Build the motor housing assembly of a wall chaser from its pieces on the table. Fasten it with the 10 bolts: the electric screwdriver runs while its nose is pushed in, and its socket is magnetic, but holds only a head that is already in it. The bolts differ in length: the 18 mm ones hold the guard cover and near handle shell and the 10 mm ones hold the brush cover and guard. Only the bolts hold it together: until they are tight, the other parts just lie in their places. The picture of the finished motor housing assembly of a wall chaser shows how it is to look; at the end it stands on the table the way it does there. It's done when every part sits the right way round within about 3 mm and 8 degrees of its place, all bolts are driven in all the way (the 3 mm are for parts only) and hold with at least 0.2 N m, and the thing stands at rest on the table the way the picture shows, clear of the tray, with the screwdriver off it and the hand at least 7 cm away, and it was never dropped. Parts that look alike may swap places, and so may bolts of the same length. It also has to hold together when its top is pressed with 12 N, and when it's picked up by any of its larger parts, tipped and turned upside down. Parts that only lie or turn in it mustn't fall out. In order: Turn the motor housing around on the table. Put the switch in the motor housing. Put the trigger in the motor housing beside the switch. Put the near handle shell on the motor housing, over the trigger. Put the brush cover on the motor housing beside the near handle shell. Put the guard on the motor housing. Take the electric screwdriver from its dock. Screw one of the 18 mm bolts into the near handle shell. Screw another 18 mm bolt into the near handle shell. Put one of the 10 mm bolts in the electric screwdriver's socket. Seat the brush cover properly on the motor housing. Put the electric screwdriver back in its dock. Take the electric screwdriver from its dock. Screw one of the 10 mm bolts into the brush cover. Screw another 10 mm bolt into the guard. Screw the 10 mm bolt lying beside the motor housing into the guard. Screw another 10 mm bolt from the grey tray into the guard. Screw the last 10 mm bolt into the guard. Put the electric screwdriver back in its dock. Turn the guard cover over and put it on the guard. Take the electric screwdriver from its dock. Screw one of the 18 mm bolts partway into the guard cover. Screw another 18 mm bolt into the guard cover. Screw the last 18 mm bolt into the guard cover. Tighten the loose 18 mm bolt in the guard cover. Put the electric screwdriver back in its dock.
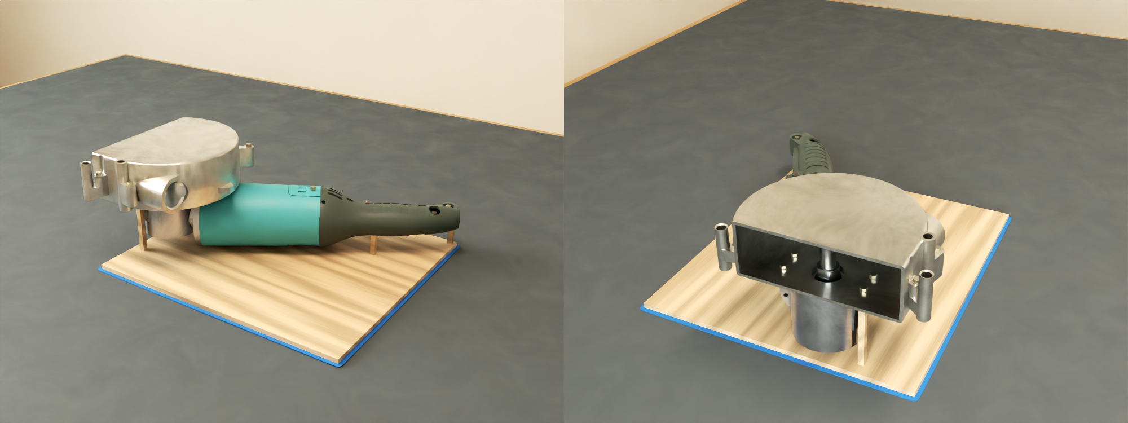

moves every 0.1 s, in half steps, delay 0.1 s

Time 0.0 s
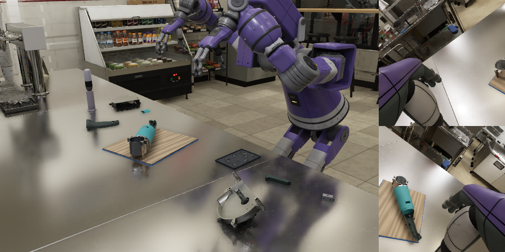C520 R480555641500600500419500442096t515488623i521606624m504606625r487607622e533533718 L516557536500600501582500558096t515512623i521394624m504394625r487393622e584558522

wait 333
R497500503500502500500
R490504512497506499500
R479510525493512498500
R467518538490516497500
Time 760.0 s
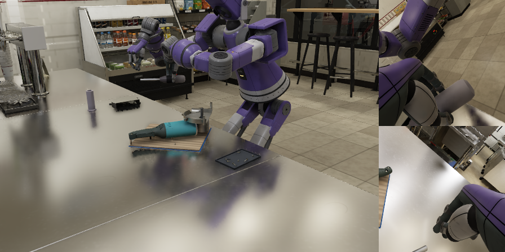C520 R435580678500600499430500428000t513555619i521548624m502548623r490543556e459579752 L477596684495599513505514401030t515476624i521431626m503431625r487430621e530566602

B501462500
B501461500
Lt503460483 B500460500
B500461500
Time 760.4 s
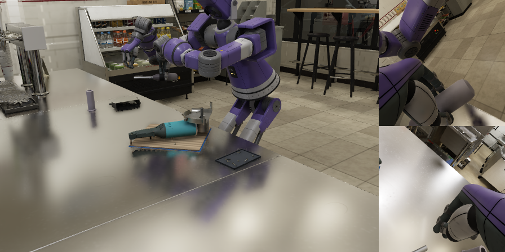C520 R424580691500600499430500428000t513555619i521548624m502548623r490543556e449579766 L467596698495599513505514401030t515476624i521431626m503431625r487430621e520566615

B500461500
B500460500
B500460501
B500460501
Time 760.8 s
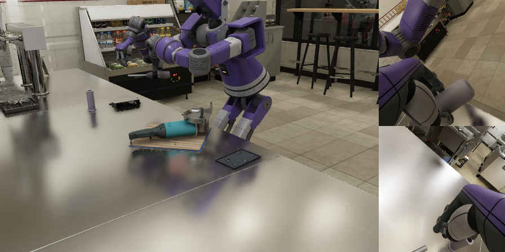C520 R414580706500600499430500428000t513555619i521548624m502548623r490543556e439579780 L456596712495599513505514401030t515476624i521431626m503431625r487430621e509566629

B500459500
B500459500
B500460500
B500461500
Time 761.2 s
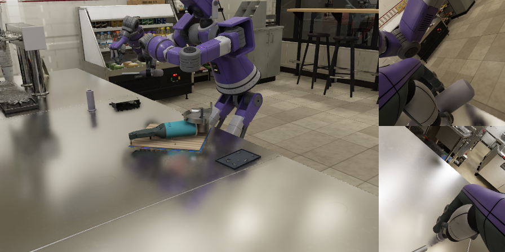C520 R404580720500600499430500428000t513555619i521548624m502548623r490543556e428579794 L446596726495599513505514401030t515476624i521431626m503431625r487430621e499566644

B500461500
B500461500
B500462500
B500464501
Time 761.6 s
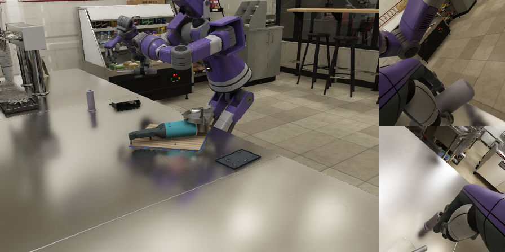C520 R394580734500600499430500428000t513555619i521548624m502548623r490543556e418579808 L436596740495599513505514401030t515476624i521431626m503431625r487430621e489566658

B500465501
B500466500
B500466500
B500468500
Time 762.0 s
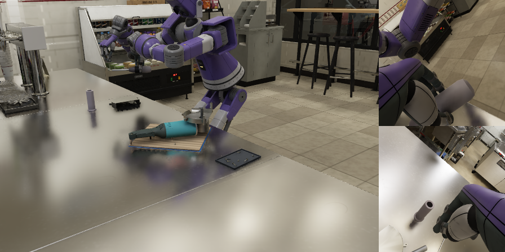C520 R385580746500600499431500428000t513555619i521548624m502548623r490543556e409579820 L427596752495599513505514401030t515476624i521431626m503431625r487430621e480566670

B500469500
B500470500
B500472500
B500473500
